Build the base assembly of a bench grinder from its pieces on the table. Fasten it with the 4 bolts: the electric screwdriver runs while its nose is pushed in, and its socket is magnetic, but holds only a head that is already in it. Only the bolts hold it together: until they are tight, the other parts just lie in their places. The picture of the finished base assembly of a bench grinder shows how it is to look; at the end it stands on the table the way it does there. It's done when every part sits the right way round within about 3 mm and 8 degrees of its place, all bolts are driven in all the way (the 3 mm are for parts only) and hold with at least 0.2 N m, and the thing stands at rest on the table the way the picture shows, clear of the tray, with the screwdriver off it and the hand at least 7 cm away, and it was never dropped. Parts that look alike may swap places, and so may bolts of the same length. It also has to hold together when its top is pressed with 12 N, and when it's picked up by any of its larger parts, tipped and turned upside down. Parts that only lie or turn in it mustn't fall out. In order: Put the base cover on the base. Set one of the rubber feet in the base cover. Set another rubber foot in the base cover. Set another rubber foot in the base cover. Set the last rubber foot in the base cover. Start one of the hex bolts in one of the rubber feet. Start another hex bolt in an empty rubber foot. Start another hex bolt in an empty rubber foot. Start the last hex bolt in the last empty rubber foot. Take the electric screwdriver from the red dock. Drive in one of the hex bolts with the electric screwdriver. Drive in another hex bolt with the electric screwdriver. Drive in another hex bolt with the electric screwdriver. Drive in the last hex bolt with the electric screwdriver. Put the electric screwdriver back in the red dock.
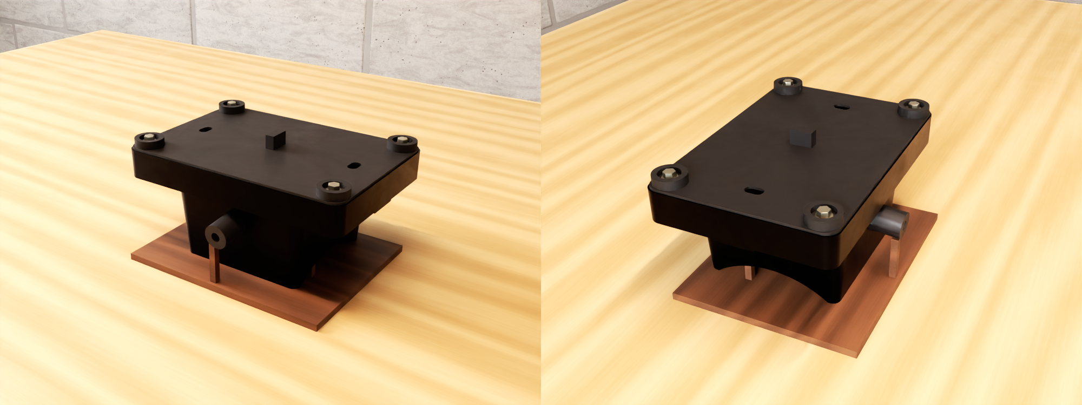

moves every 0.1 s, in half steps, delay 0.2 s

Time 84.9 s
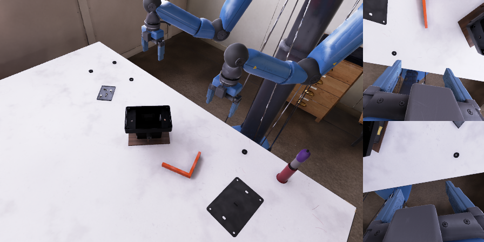C548 R480648483500600500425500566094e555614490 L551648398500600499424501565094e627609413

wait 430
B502496500
B508487500
L497500501 B515476500
B521465500
B526456499
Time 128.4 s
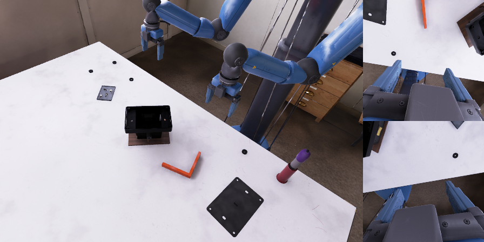C548 R477647483500600500425500566094e549614491 L548648398500600500424500565094e621610414

B530450499
B531449499
B529451500
B526456500
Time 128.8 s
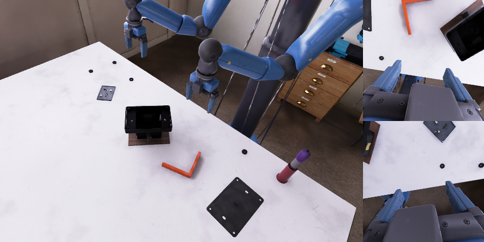C548 R452648488500600500425500566094e525614495 L523648403500600499424501565094e596609419

B522463500
B516474499
B509485499
hold
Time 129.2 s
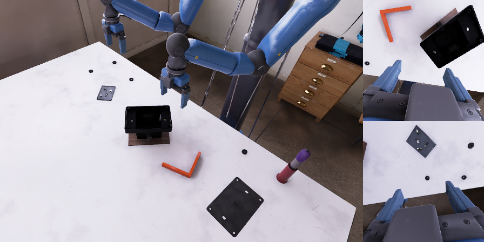C548 R431649492501600500425501566094e506614499 L502648407501600499424501565094e577609422

hold
hold
R504496500
hold
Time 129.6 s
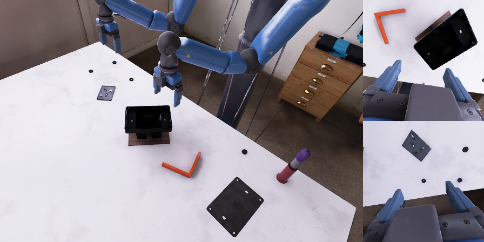C548 R429648492500600500425500566094e504614499 L500648407501600499424501566094e576609422

hold
hold
hold
hold
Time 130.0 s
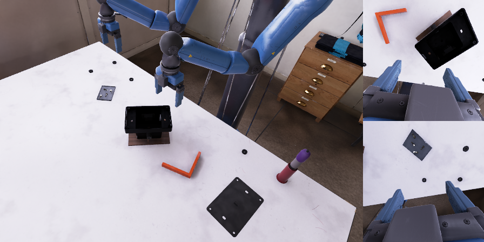C548 R428648493500600500425500566094e504614499 L500648407501600499424501566094e576609422

hold
hold
R500506500 L500506500
R497518501e500516500 L497516501e500516500
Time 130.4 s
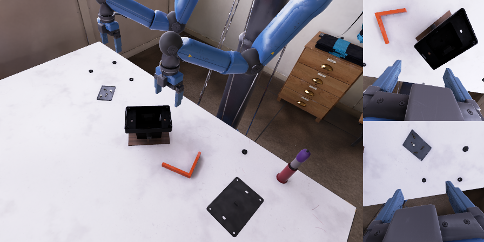C548 R429648492500600500425500566094e504614499 L500648407500600499424501566094e576609422

R497522501e498524499 L497522501e498524499
R500514500 L500514500
hold
hold
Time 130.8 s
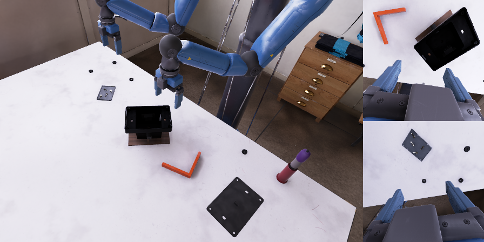C548 R428652493500600500425500566094e504617499 L500652408501600500424501566094e576613422

hold
hold
hold
hold
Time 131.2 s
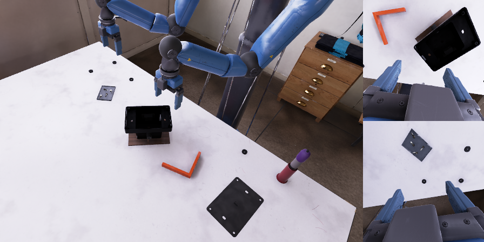C548 R429652492500600500425500566094e505617499 L500652407500600499424501566094e576613422

hold
hold
L502502495500498500460
L507508475500490500460
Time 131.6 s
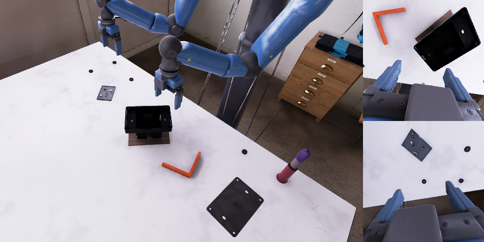C548 R429652493500600500425500566094e505617499 L500652407500600499424501566094e576613422

L510514458500484500460
L511518450500482500500
L513518447500480500460
L519520438500476500462
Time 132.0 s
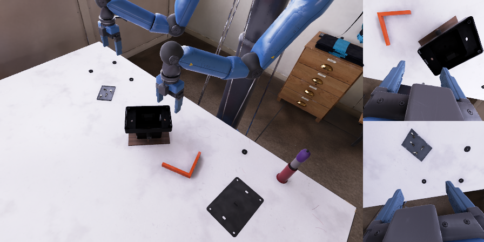C548 R429652493500600500425500566094e505617499 L502655400501600500418501557064e577613420

L526524428500472500500
L532528418500468500500
L537532413498466499500
L543534414498464499500
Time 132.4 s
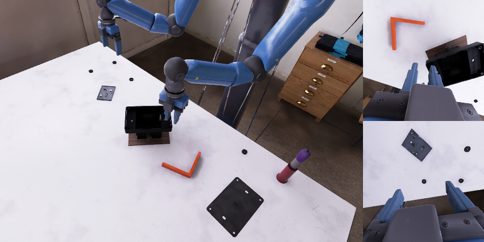C548 R429652493500600500425500566094e505617499 L507660384501600500408500539026e579613415

L549534415499464502500
L555536417499464502500
L559536421498464499500
L563534423498464499500
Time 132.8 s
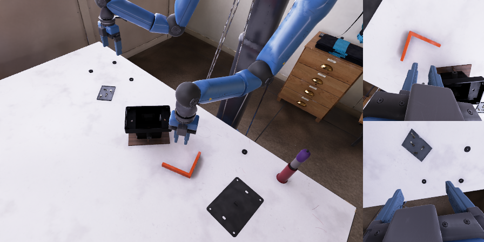C548 R429652492500600500425500566094e505617499 L516667367500600501401500515026e583614410

L566534427498462499500
L568534432500462500500
L571534435500464500500
L576536438498464499500
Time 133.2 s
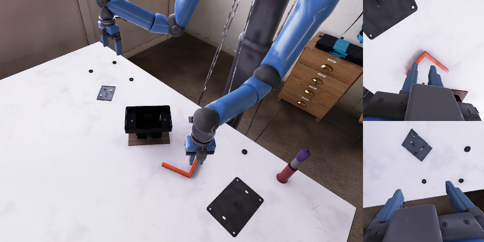C548 R429652493500600500425500566094e505617499 L532676348501600501401501483026e589614404

L580534444498464499500
L584532450498464499500
L587532453498464499500
L591534459500462500500
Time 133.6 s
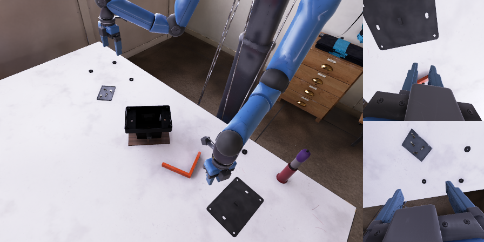C548 R429652492500600500425500566094e505617499 L550684335501600500410501456026e595615400

L586538464500464500500
L573546474498470499500
L555550481498478499500
L528542491498488499500
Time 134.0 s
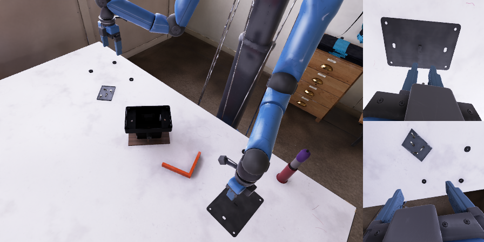C548 R429652493500600500425500566094e505617499 L566691328500600501423501436026e600615398

L508528497
L502514501
hold
hold
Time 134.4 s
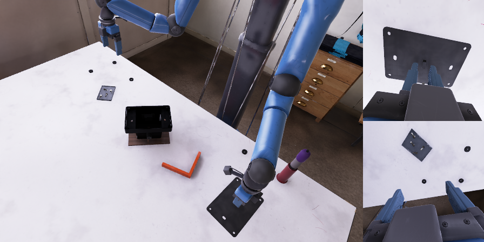C548 R429652492500600500425500566094e505617499 L572700326501600500428501430026e601614396

hold
hold
hold
hold
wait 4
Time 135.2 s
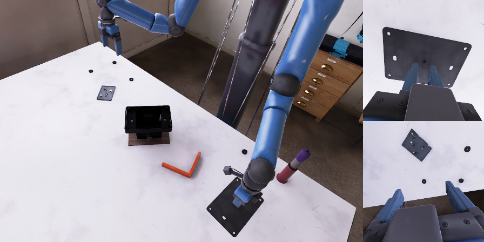C548 R429652493500600500425500566094e505617499 L572700326501600500428500430026e601614396

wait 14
L499504502
L497514501
L497522501502502501500
L498526499
L500524500
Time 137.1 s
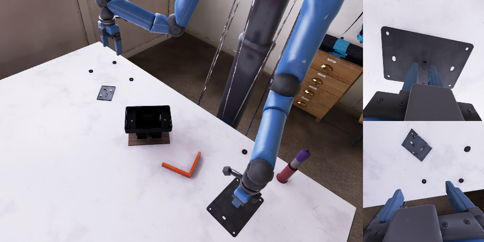C548 R429652493500600500425500566094e505617499 L572703327501600501428501431026e601613395

L500518500
L498510499
hold
hold
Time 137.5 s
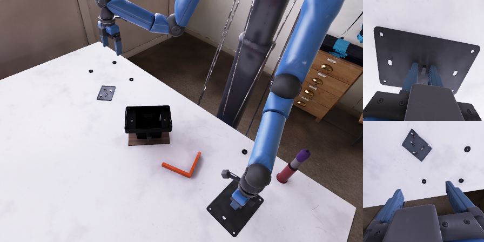C548 R429652492500600500425500566094e505617499 L572707326500600501428501431026e600612392

L502500501500500500474
hold
hold
hold
hold
